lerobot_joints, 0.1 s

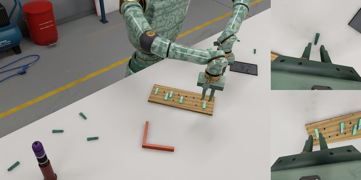R joints 99 26 -87 60 120 -107 -57, 656 -214 844, 0 1 -100, -82 -57 0, 21. L joints 112 3 -116 75 128 -80 50, 553 -4 809, 0 0 -100, 64 77 0, 30. Torso joints 210. Base. Camera 1151 -1011 1704, -58 45 -68, 61 79 1
{"right_j1.pos": 99.0, "right_j2.pos": 25.7, "right_j3.pos": -86.6, "right_j4.pos": 59.5, "right_j5.pos": 120.0, "right_j6.pos": -107.4, "right_j7.pos": -56.9, "right_grip.pos": 19, "left_j1.pos": 112.1, "left_j2.pos": 3.4, "left_j3.pos": -115.6, "left_j4.pos": 74.8, "left_j5.pos": 127.9, "left_j6.pos": -80.4, "left_j7.pos": 49.8, "left_grip.pos": 27, "t1.pos": 209.9, "forward.pos": 0.0, "left.pos": 0.0, "turn_left.pos": 0.0}

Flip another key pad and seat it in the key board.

{"right_j1.pos": 99.0, "right_j2.pos": 25.7, "right_j3.pos": -86.6, "right_j4.pos": 59.5, "right_j5.pos": 120.0, "right_j6.pos": -107.4, "right_j7.pos": -57.0, "right_grip.pos": 19, "left_j1.pos": 111.7, "left_j2.pos": 3.2, "left_j3.pos": -115.7, "left_j4.pos": 74.5, "left_j5.pos": 127.7, "left_j6.pos": -80.3, "left_j7.pos": 49.7, "left_grip.pos": 24, "t1.pos": 209.9, "forward.pos": 0.3, "left.pos": 0.0, "turn_left.pos": 0.0}
